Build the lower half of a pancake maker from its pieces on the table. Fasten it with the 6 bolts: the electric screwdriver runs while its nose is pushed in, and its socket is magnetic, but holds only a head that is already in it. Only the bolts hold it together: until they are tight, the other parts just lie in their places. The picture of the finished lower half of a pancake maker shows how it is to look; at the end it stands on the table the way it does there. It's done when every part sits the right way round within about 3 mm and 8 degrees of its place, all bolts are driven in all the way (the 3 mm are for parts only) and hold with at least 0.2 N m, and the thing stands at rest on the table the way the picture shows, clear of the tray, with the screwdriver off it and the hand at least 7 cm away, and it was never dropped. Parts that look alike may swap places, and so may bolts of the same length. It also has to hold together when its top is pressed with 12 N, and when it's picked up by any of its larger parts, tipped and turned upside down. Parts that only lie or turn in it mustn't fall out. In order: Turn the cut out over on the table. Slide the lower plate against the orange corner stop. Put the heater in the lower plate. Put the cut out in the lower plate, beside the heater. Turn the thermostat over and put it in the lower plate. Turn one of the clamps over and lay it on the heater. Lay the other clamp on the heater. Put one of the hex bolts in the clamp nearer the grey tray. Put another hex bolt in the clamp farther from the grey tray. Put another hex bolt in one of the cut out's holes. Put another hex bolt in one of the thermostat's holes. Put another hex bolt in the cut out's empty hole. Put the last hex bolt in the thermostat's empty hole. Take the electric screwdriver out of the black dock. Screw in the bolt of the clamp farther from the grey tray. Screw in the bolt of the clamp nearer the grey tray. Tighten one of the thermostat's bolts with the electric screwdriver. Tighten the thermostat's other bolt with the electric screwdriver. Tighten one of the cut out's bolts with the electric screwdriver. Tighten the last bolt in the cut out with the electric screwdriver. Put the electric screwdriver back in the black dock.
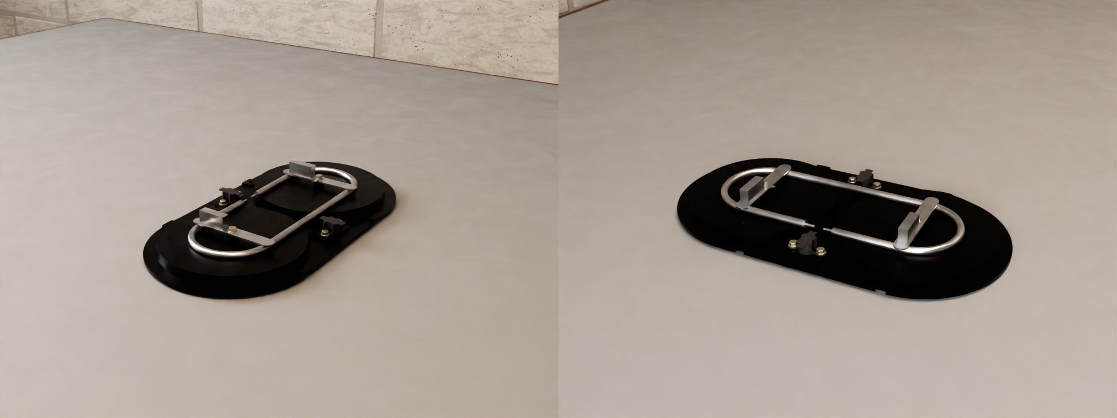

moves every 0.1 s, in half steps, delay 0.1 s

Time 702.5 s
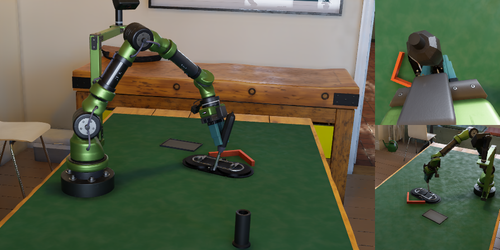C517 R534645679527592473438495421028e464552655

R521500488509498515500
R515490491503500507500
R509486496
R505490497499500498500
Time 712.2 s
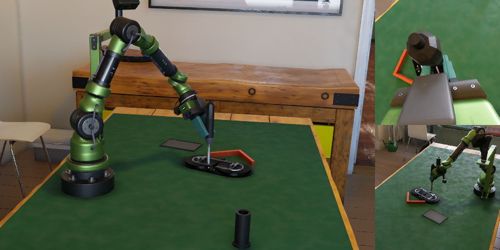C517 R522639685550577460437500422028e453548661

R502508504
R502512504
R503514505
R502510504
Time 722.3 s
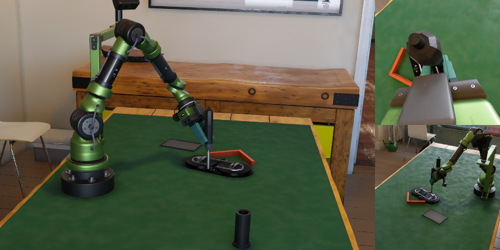C517 R522645686551576460437501422028e456550663

hold
hold
hold
hold
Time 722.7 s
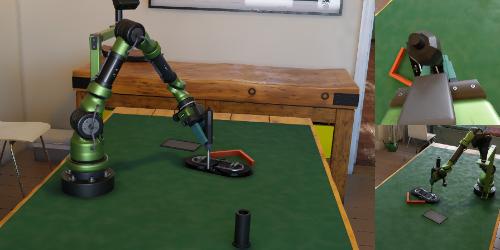C517 R522645686551576460437501422028e456550663

hold
hold
hold
hold
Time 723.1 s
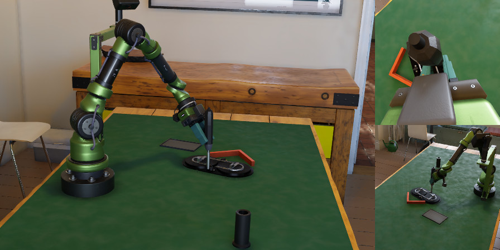C517 R522645686551576460437501422028e456550663

hold
hold
hold
hold
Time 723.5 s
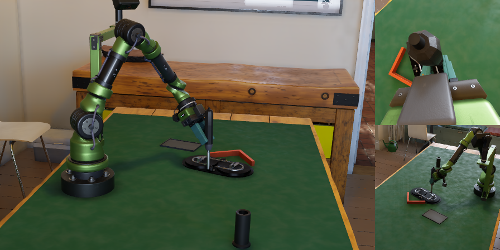C517 R522645686551576460438501422028e456550663

hold
hold
hold
hold
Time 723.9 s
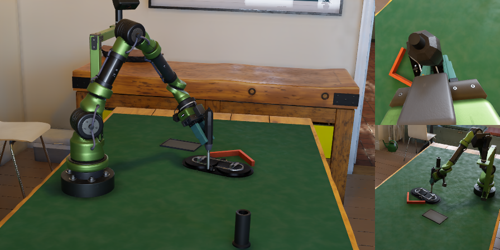C517 R522645686551576460437501422028e456550663

hold
hold
hold
hold
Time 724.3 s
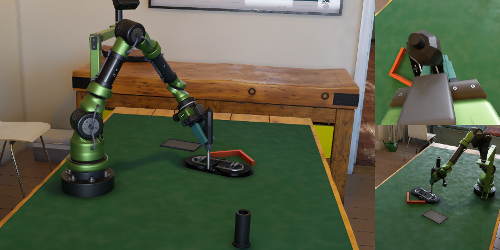C517 R522645686551576460437501422028e456550663

hold
hold
hold
hold
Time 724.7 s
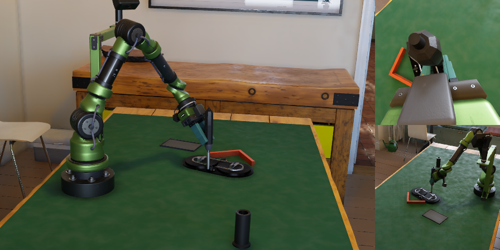C517 R522645686551576460437501422028e456550663

hold
hold
hold
R498512496
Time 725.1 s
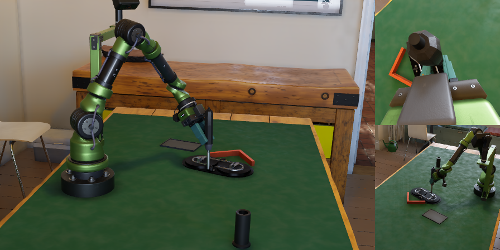C517 R522645686551576460437501422028e456550663

R498508496
R501502497
R495498498500500496500
R486498498501500484500
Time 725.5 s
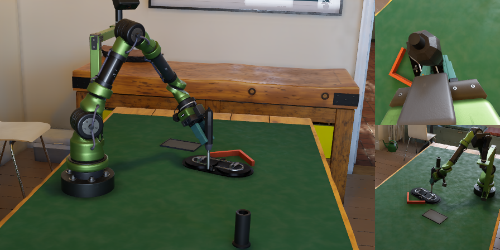C517 R522645686551576460437501422028e456549663

R477500498501498475500
R471502496503496468500
R468506493503496463500
R467508491503496463500
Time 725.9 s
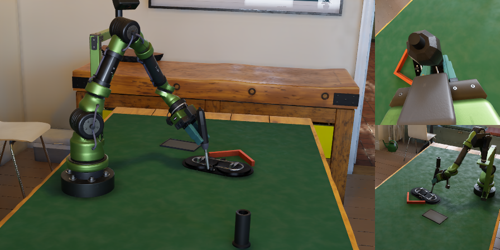C517 R517644685565566462440514421028e451548664

R471506494503498468500
R472500498501500475500
R480494500499500485500
R488490499
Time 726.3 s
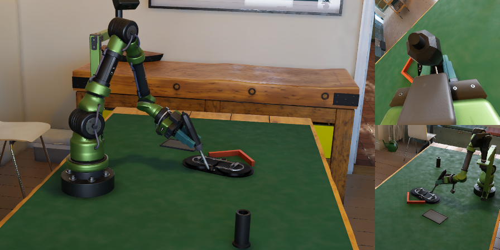C517 R511645684580549466448530420028e450549669

R495492498499500498500
hold
hold
hold
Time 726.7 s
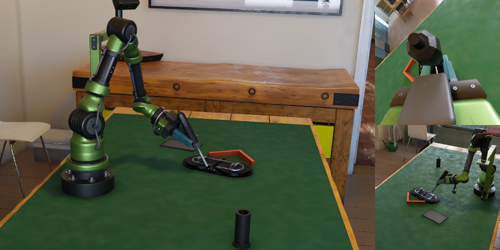C517 R509644684582547466449531420028e449549669

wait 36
R500498500
R500492500
R504486503
R513478514497502508500
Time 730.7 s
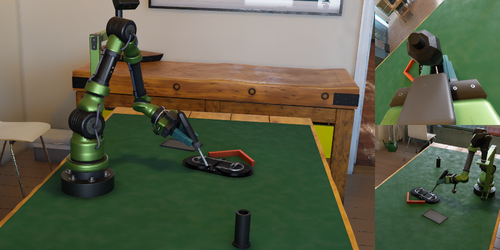C517 R509643684582547466449531420028e449548669

R527474529495502518500
R552472553491504528500
R574472573487506537500
R580482580487506542500
